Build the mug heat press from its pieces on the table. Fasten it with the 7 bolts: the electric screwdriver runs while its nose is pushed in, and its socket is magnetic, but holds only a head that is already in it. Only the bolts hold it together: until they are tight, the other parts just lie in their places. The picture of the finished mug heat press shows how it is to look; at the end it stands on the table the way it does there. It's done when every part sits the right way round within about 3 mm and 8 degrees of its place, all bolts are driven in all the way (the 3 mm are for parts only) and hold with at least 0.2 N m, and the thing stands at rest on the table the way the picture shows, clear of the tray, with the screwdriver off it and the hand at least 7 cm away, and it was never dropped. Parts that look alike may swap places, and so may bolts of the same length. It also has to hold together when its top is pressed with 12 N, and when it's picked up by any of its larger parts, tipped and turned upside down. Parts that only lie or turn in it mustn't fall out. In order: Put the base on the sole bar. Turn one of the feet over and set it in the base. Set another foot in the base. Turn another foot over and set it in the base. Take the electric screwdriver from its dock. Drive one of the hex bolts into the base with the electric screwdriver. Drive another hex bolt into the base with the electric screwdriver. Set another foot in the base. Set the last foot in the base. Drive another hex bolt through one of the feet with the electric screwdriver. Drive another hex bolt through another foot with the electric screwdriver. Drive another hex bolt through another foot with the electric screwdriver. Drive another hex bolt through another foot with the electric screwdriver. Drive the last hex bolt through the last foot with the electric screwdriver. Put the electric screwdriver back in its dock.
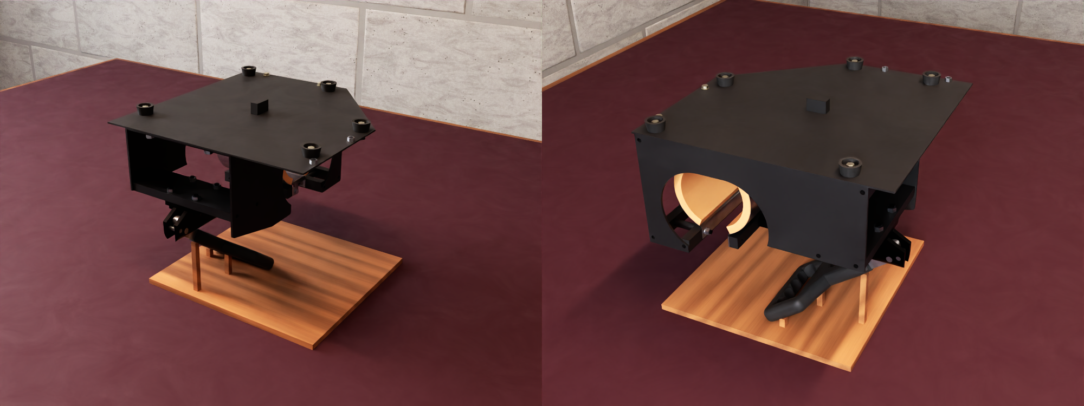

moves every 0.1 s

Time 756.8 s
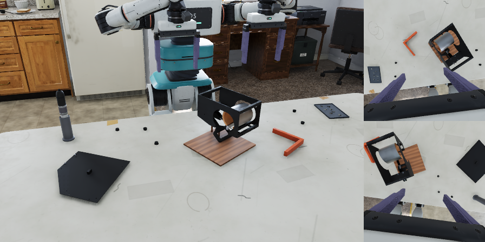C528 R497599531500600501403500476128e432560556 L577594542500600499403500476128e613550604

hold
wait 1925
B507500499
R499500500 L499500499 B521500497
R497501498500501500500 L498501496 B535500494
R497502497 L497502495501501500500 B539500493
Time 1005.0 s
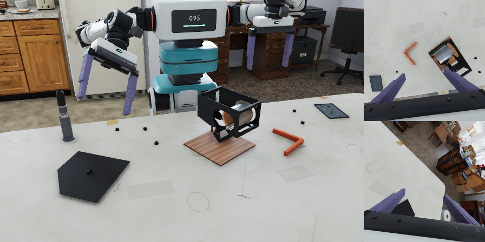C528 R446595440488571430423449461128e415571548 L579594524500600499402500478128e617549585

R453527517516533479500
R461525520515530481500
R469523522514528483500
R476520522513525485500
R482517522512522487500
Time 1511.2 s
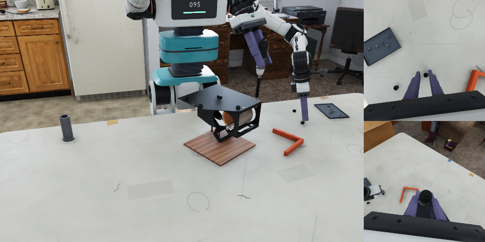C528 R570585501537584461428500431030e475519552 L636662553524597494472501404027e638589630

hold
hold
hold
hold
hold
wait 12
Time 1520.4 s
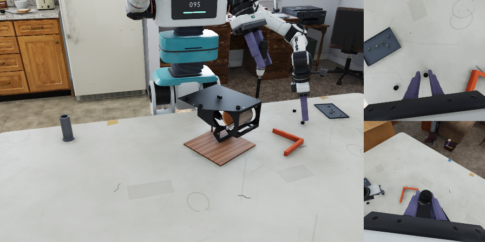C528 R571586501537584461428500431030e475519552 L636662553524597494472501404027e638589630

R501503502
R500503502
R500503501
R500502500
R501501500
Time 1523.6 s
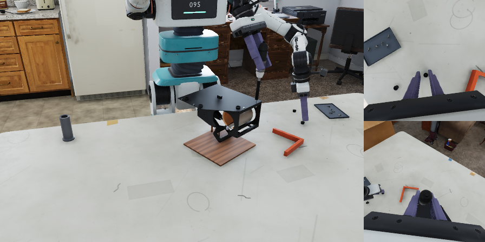C528 R571588502537584461428500431030e475520552 L636662553524597494472501404027e638589630

R499498499
R499499499
R500500500
R500501501
R500502501
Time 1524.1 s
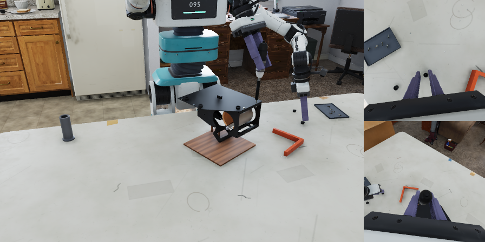C528 R571588502537584461428500431030e475520551 L636662553524597494472501404027e638589630

R500502500
hold
hold
hold
hold
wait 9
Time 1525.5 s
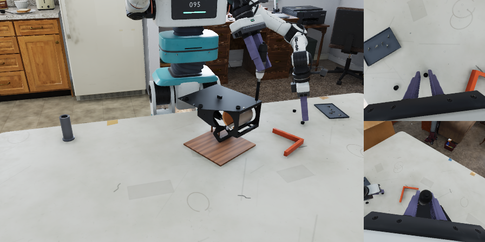C528 R571588502537584461428500431030e475520551 L636662553524597494472501404027e638589630

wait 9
R500500500
R500502500
R500503500
R500502501
R500501501
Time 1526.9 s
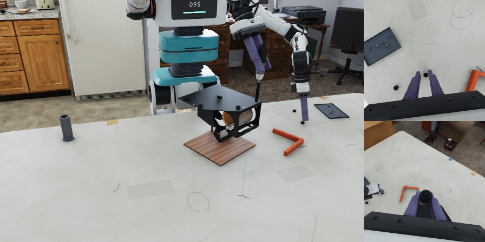C528 R571589502537584461428500431030e475521551 L636662553524597494472501404027e638589630

hold
hold
hold
hold
hold
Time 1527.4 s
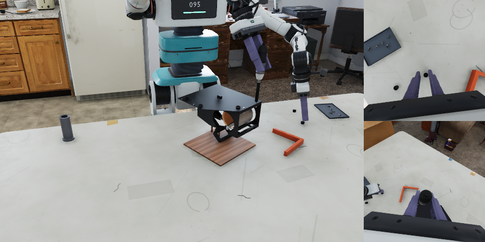C528 R571589502537584461428500431030e475520551 L636662553524597494472501404027e638589630

hold
hold
hold
hold
hold
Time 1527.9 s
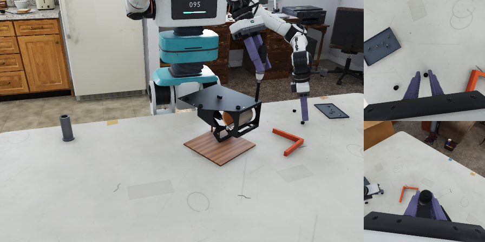C528 R571589502537584461428500431030e475520551 L636662553524597494472501404027e638589630

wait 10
R500502500
R500503500
R500504499
R500504499
R500505499
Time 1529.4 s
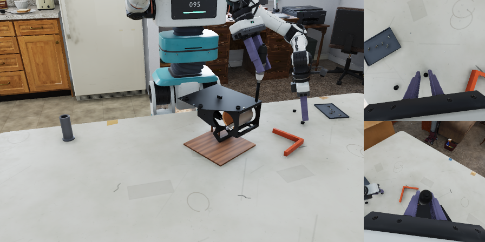C528 R571590502537584461428500431030e475521551 L636662553524597494472501404027e638589630

hold
R500505499
hold
hold
R500505499
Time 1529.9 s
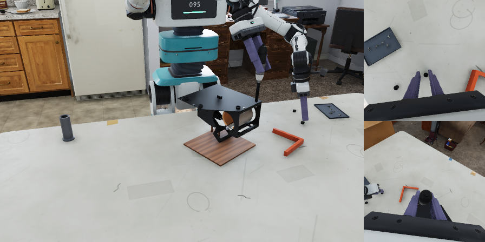C528 R571590502538584461428500431030e475521551 L636662553524597494472501404027e638589630

hold
R500504500
hold
hold
hold
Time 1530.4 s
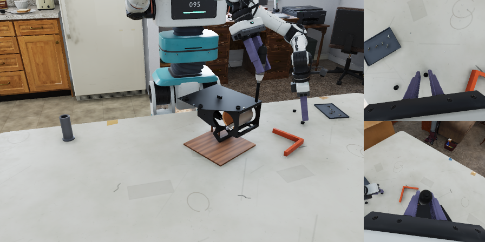C528 R570590502538584461428500431030e475521551 L636662553524597494472501404027e638589630

hold
R501505499
hold
R500505499
hold
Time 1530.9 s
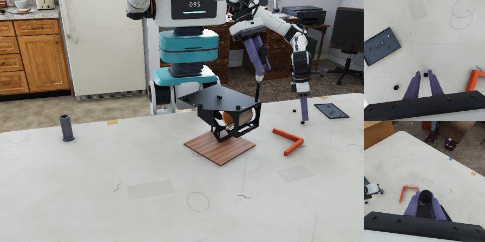C528 R571591502538584461428500431030e475521551 L636662553524597494472501404027e638589630

R500505500
hold
hold
R501505500
hold
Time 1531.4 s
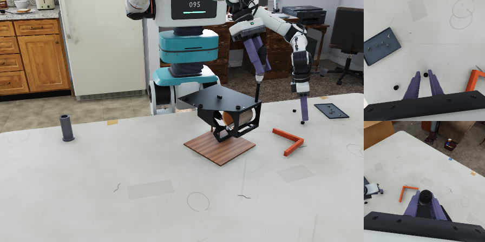C528 R571591502537584460428500431030e475521551 L636662553524597494472501404027e638589630

hold
R500505500
hold
R500505499
hold
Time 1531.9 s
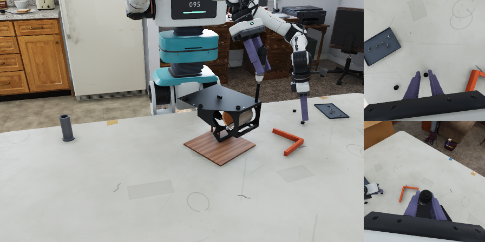C528 R570591502538584461428500431030e475521551 L636662553524597494472501404027e638589630

hold
hold
hold
R500505499
hold
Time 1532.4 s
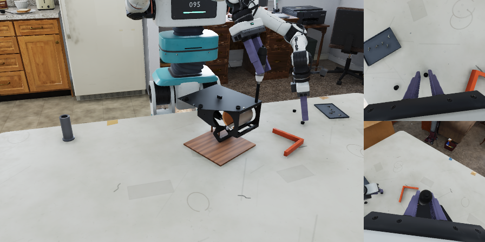C528 R571591502537584461428500431030e475521551 L636662553524597494472501404027e638589630

R500505499
hold
hold
hold
hold
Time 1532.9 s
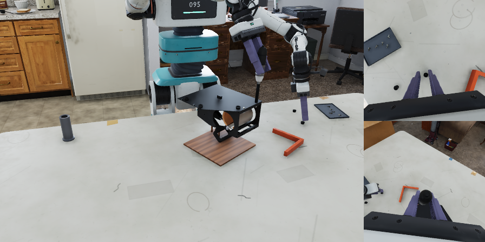C528 R571591502538584461428500431030e475521551 L636662553524597494472501404027e638589630

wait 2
R500503499
R500500499
R500498499
R500497499
R499496500e501495502
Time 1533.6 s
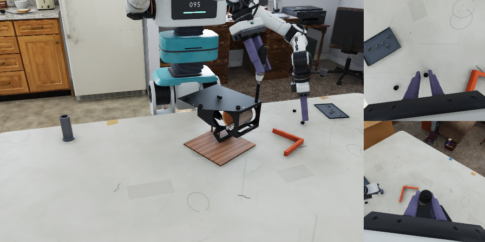C528 R571591502537584461428500431030e475521551 L636662553524597494472501404027e638589630

R499494500
R499491500
R499489500
R499492501
R500494500
